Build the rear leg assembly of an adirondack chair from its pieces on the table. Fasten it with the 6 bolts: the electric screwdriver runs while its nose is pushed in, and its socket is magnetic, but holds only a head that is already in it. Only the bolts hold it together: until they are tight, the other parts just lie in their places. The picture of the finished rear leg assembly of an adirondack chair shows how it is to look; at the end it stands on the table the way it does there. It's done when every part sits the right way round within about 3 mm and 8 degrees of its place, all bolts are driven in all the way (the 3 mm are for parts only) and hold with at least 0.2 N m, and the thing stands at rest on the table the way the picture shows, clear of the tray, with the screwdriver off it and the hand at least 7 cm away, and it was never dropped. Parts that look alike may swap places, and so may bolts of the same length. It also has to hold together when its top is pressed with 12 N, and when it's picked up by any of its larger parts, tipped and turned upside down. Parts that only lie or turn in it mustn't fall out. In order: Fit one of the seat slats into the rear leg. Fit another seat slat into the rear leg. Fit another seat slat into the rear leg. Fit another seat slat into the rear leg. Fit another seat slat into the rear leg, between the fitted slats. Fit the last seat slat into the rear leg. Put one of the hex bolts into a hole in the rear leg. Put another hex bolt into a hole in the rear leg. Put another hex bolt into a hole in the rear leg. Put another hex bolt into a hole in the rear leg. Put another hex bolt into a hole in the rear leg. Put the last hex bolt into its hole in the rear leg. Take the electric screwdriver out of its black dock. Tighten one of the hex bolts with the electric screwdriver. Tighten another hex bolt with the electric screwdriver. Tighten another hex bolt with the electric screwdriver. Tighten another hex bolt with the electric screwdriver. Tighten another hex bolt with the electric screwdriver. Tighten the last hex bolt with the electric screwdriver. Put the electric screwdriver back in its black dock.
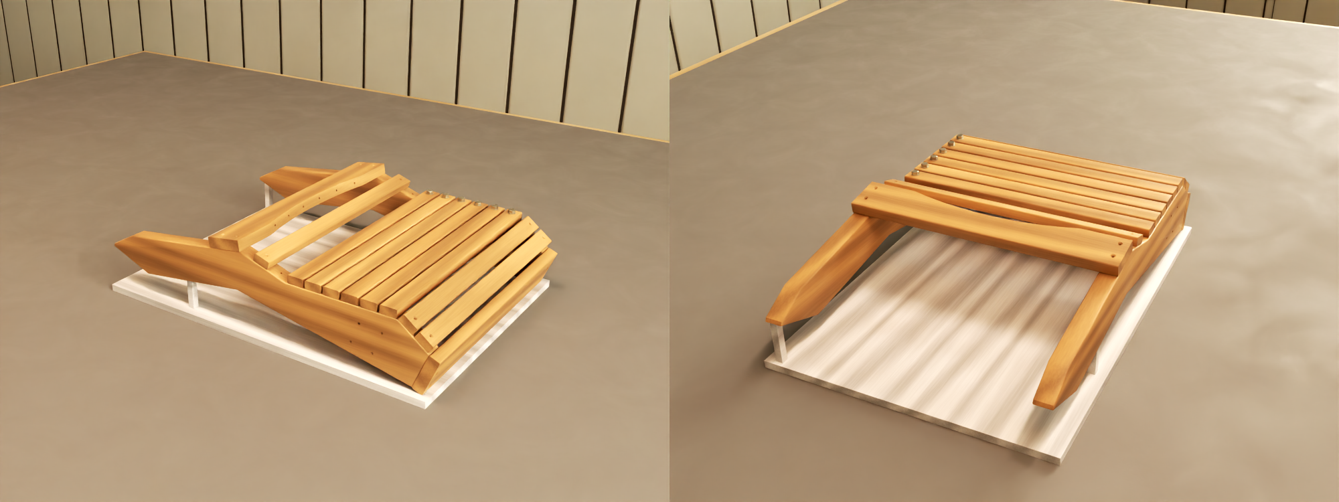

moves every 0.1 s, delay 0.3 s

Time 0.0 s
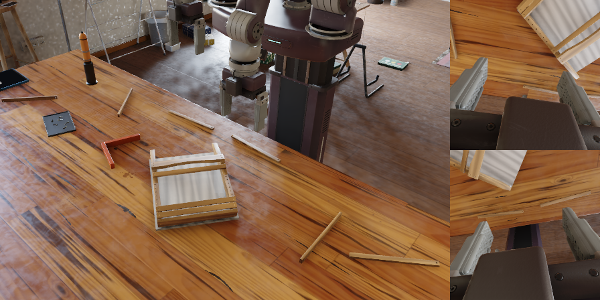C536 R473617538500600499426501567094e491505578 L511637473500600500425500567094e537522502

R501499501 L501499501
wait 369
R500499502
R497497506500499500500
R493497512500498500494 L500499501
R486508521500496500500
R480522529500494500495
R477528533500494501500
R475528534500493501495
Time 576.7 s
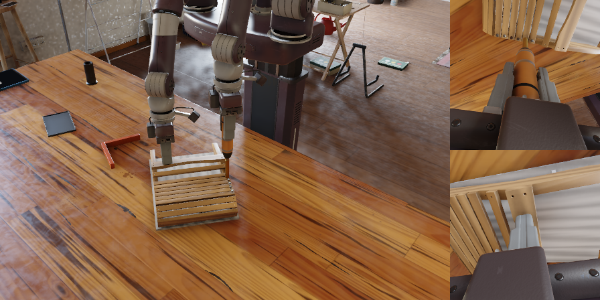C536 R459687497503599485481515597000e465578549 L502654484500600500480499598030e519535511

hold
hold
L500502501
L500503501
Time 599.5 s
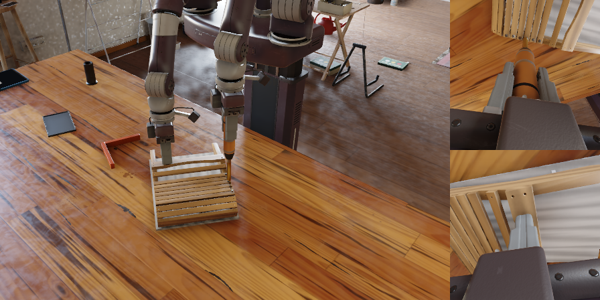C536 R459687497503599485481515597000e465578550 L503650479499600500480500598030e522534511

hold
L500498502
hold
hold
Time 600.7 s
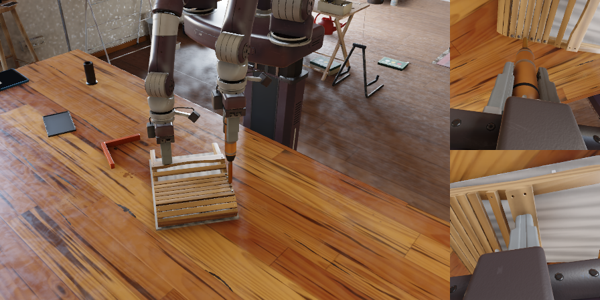C536 R459687497503599485481515597000e465578550 L504650476499600500480500598030e523535511

hold
hold
hold
hold
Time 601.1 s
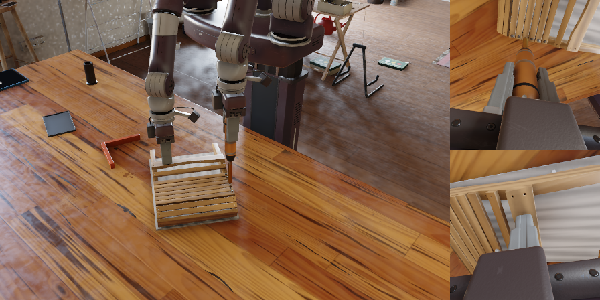C536 R459687497503599485481515597000e465578550 L504650476499600500480500598030e523535511

hold
hold
hold
hold
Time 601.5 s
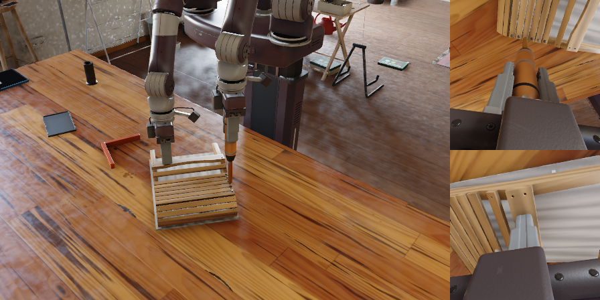C536 R459687497503599485481515597000e465578550 L504650476499600500480500598030e523535511

hold
hold
hold
hold
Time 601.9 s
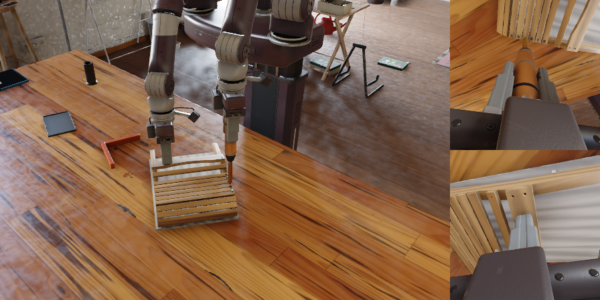C536 R459687497503599485481515597000e465578550 L504650476499600500480500598030e523535511

hold
hold
hold
hold
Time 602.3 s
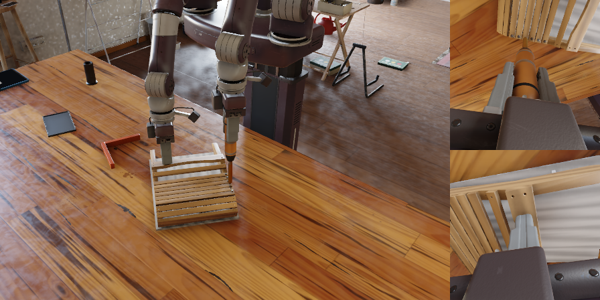C536 R459687497503599485481515597000e465578550 L504650476499600500480500598030e523535511

hold
hold
hold
hold
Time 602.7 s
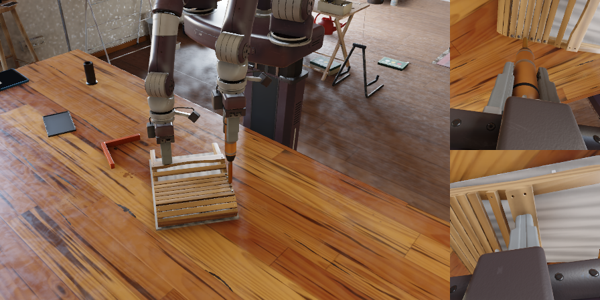C536 R459687497503599485481515597000e465578550 L504650476499600500480500598030e523535511

hold
hold
hold
hold
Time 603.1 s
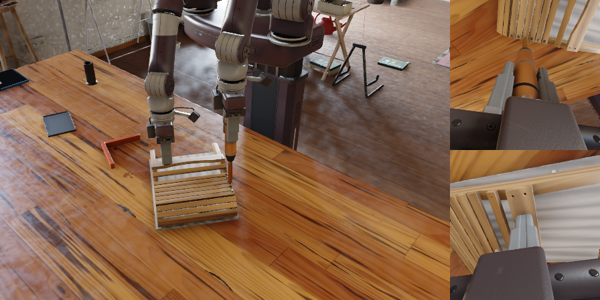C536 R459687497503599485481515597000e465578550 L504650476499600500480500598030e523535511

hold
hold
hold
hold
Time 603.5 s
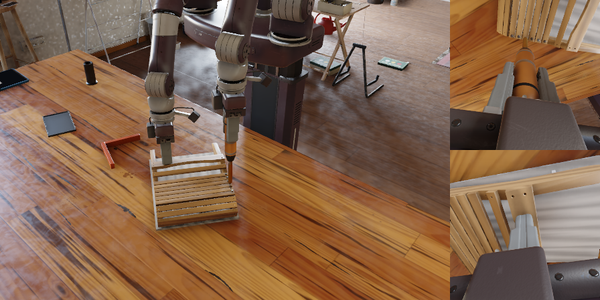C536 R459687497503599485481515597000e465578550 L504650476499600500480500598030e523535511

hold
hold
hold
hold
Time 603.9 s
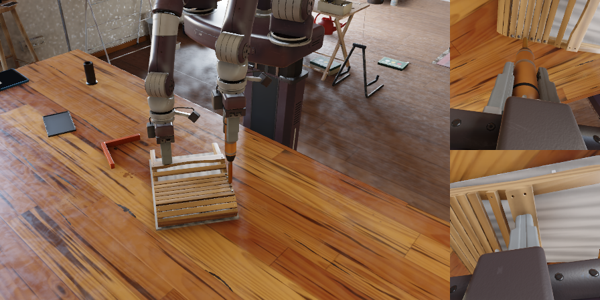C536 R459687497503599485481515597000e465578550 L504650476499600500480500598030e523535511

hold
hold
hold
hold
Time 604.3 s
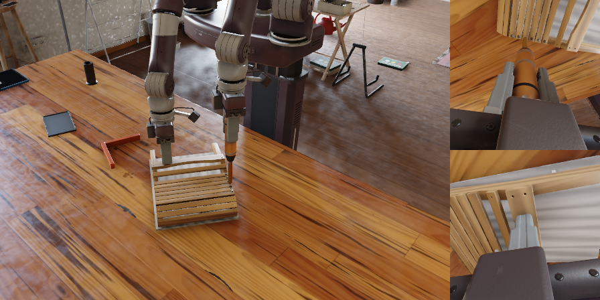C536 R459687497503599485481515597000e465578550 L504650476499600500480500598030e523535511

L499500501
L499501501
L499502501
L499503501
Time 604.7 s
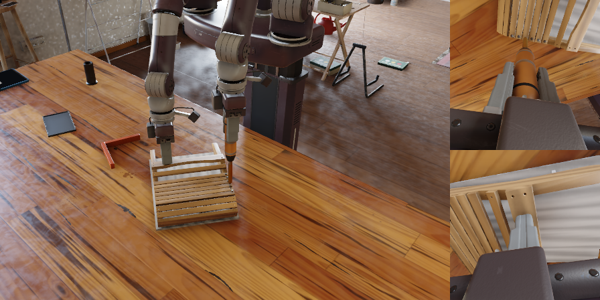C536 R459687497503599485481515597000e465578550 L504650476499600500480500598030e523535510

L499503501
L500503501
hold
hold
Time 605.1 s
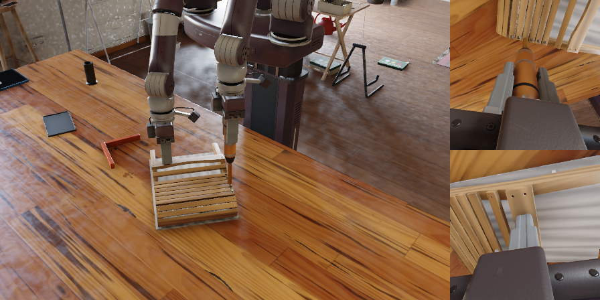C536 R459687497503599485481515597000e465578550 L503652476499600500480500598030e522536510

hold
L500502501
hold
L500502502
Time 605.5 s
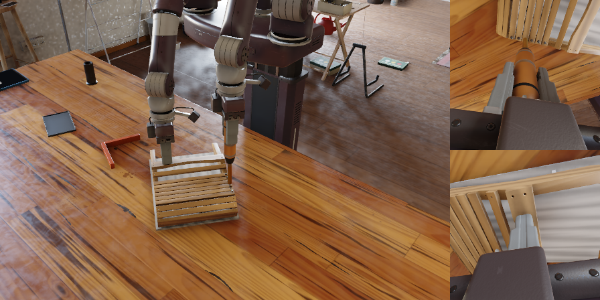C536 R459687497503599485481515597000e465578550 L504652476499600500480500598030e522536509

hold
L500502501500501501500
hold
L500502501
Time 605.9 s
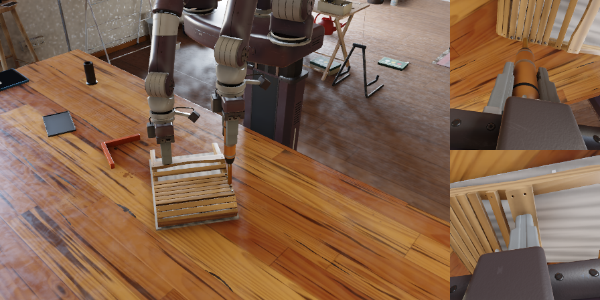C536 R459687497503599485481515597000e465578550 L503652476499600500480500598030e522536509

hold
L500502501
hold
L500502501
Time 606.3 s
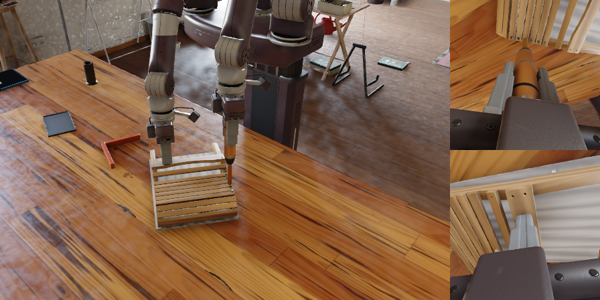C536 R459687497503599485481515597000e465578550 L504653476499600500480500598030e522537509

hold
hold
hold
hold
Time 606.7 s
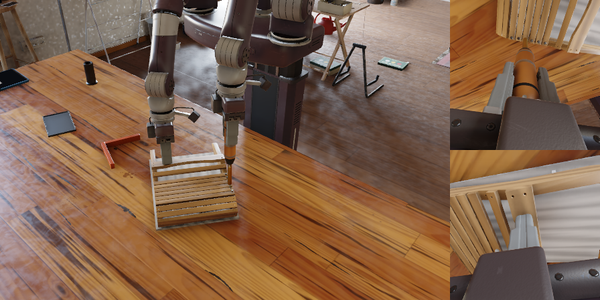C536 R459687497503599485481515597000e465578550 L504653476499600500480500598030e522537509

hold
hold
L500502501
hold
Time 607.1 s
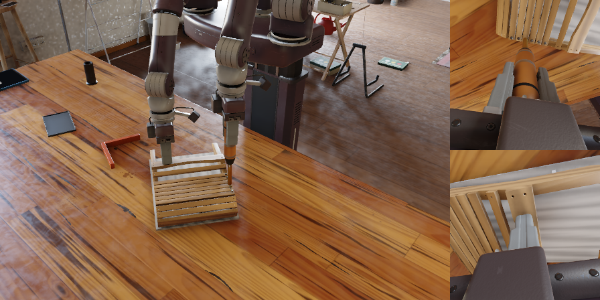C536 R459687497503599485481515597000e465578550 L504653476499600500480500598030e522537509

hold
L500502501
hold
hold
